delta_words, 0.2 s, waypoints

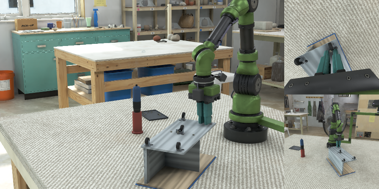R 204 399 1305, 5 100 3, 75 -1 -67, 12. Camera 540, 0 23 97, 100 2 0

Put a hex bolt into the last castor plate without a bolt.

R left 1 up 7 near 1 tipaway 0
